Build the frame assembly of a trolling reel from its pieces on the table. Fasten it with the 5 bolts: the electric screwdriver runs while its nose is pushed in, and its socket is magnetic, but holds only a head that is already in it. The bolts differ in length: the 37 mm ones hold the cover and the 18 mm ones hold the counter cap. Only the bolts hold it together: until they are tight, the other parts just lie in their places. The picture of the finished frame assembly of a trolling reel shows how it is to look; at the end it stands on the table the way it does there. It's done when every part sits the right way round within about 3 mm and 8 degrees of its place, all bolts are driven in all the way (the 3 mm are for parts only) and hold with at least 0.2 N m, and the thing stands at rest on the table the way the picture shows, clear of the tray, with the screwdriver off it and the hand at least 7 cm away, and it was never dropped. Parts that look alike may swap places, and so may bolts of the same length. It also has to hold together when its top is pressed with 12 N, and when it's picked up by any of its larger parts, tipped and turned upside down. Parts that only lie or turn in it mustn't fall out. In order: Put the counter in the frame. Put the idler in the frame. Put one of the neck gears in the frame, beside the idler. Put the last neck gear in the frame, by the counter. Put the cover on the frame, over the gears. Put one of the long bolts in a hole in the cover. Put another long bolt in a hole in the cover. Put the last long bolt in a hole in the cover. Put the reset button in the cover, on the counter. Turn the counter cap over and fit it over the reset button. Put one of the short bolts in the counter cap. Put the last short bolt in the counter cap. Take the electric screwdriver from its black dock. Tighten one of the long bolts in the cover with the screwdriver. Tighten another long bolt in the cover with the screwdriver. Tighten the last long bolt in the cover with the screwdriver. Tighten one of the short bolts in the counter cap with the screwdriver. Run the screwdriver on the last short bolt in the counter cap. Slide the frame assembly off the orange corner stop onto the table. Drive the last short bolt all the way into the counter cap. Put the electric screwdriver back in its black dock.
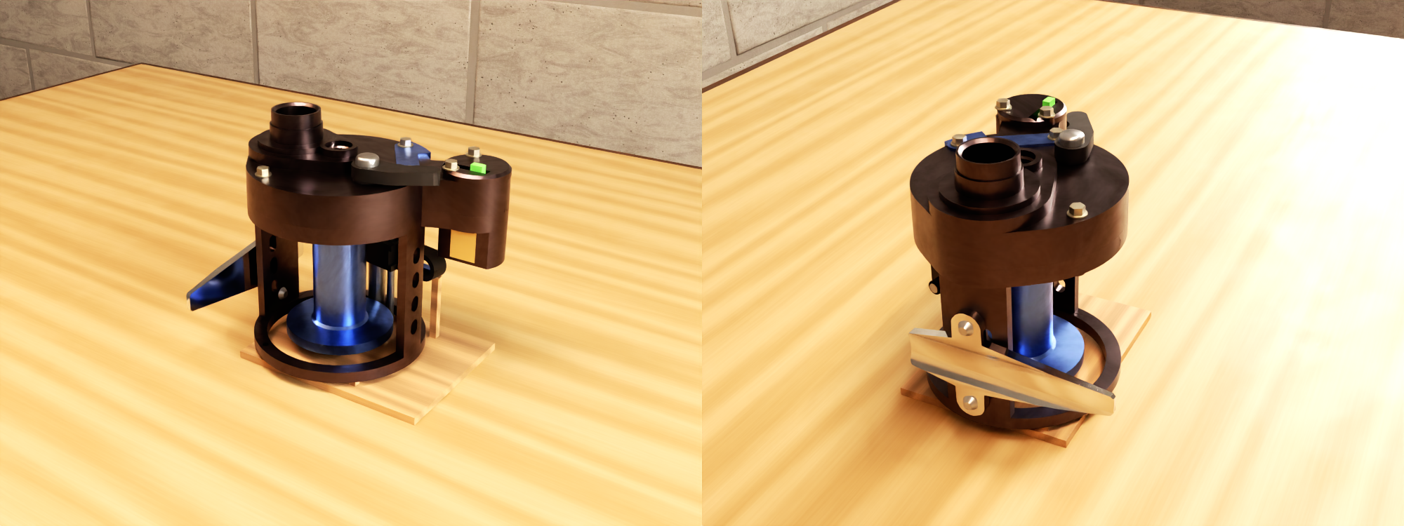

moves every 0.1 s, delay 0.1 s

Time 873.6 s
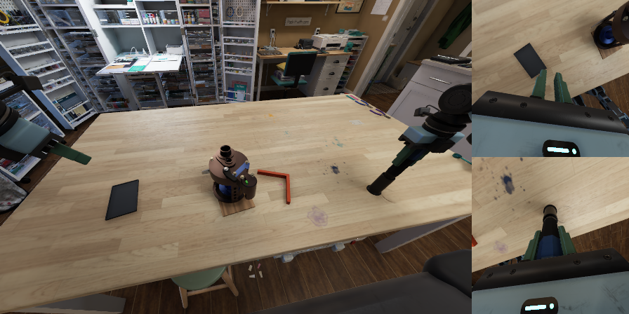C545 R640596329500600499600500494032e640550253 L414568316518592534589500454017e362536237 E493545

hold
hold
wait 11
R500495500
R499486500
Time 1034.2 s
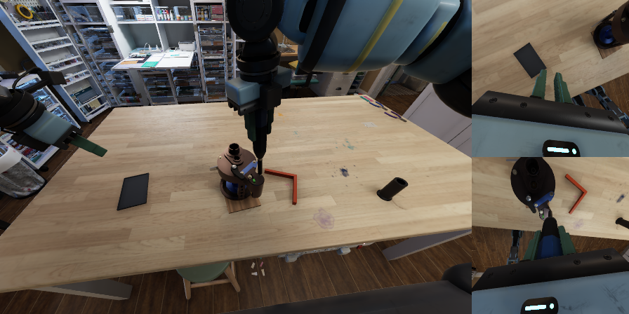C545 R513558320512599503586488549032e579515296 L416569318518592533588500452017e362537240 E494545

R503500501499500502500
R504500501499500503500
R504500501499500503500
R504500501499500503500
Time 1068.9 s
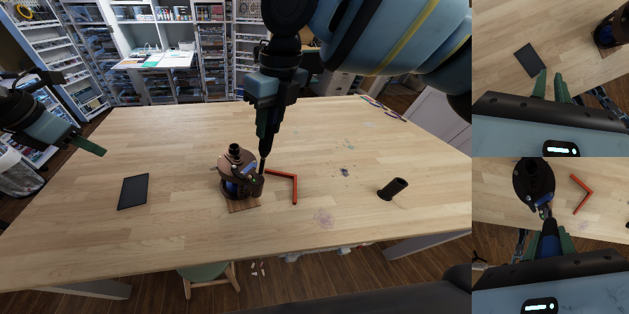C545 R518558322500600499587500549032e588520295 L416569318518592533588500452017e362537240 E494545

R500496499
R500495499
hold
hold
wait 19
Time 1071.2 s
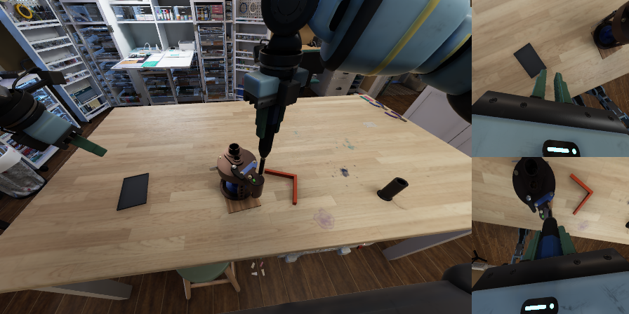C545 R518557321500600499587500549032e588520295 L416569318518593533588500452017e362537240 E494545

hold
hold
hold
hold
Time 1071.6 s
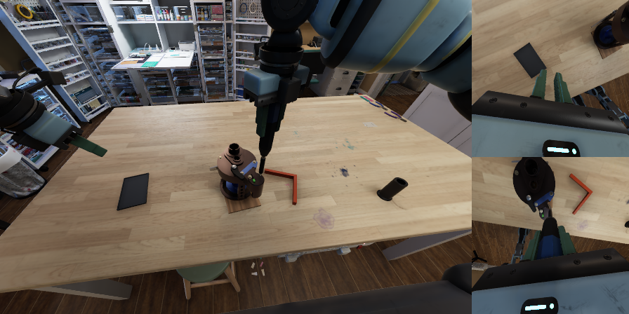C545 R518557321500600499587500549032e588519295 L416569318518593533588500452017e362537240 E494545

hold
hold
hold
hold
hold
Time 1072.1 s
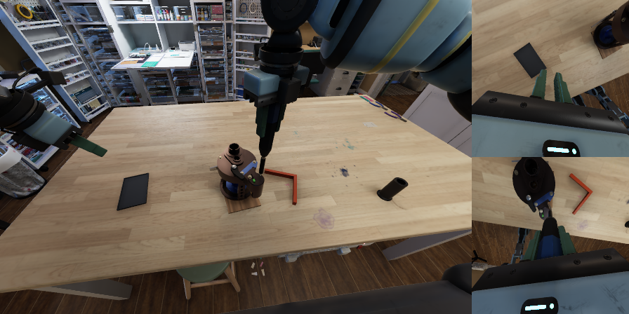C545 R518557321501600499587500549032e587519295 L415569318518593533588500452017e362537240 E494545

hold
hold
hold
hold
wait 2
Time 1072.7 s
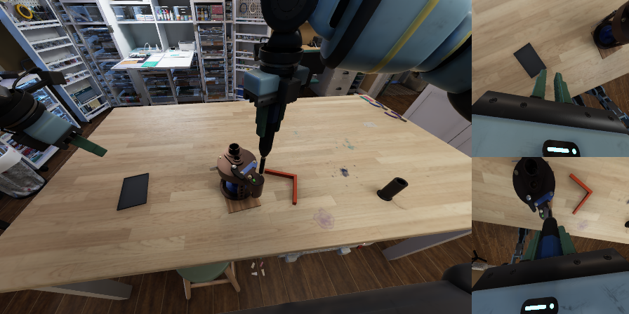C545 R518557321501600499587500549032e587519295 L416569318518593533588500452017e362537240 E494545

hold
hold
hold
hold
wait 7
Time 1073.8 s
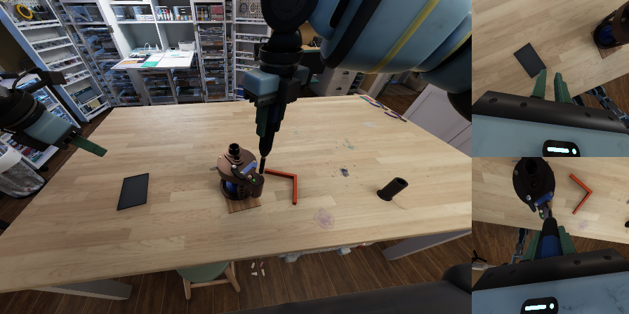C545 R518557321501600499587500549032e587519295 L416569318518593533588500452017e362537240 E494545

hold
hold
hold
hold
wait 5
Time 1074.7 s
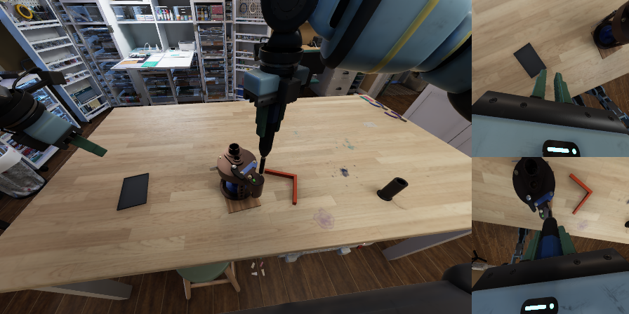C545 R518557321501600499587500549032e588519295 L416569318518593533588500452017e362537240 E494545

hold
hold
hold
hold
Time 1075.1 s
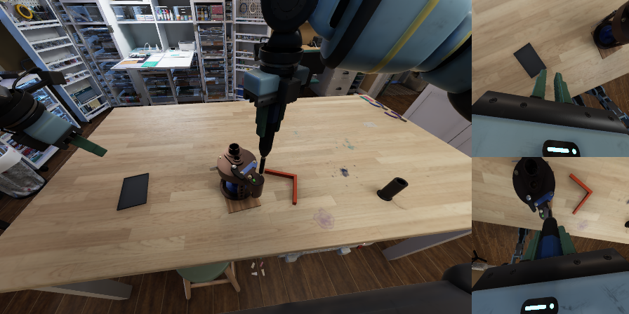C545 R518557321501600499587500549032e588519295 L416569318518593533588500452017e362537240 E494545

hold
hold
hold
hold
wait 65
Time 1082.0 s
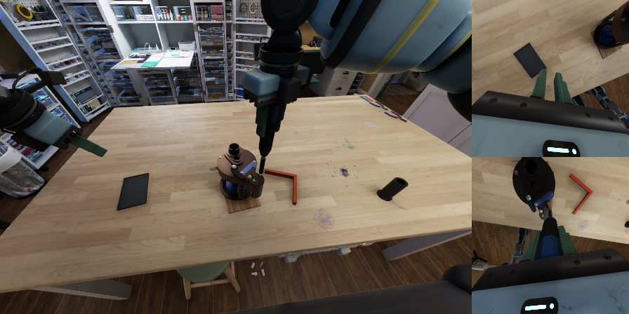C545 R518557321501600499587500549032e588519295 L416569318518593533588500452017e362537240 E494545

hold
hold
hold
hold
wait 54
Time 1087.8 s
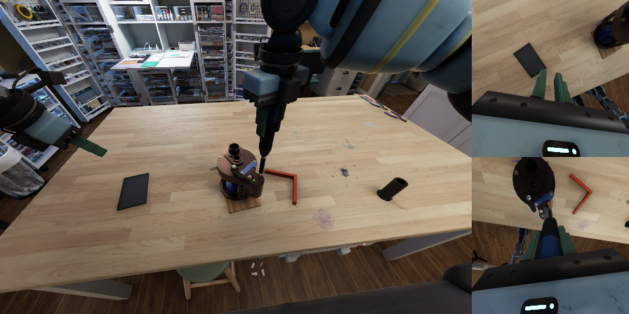C545 R518557321501600499587500549032e588519295 L416569318518593533588500452017e362537240 E494545

hold
hold
hold
hold
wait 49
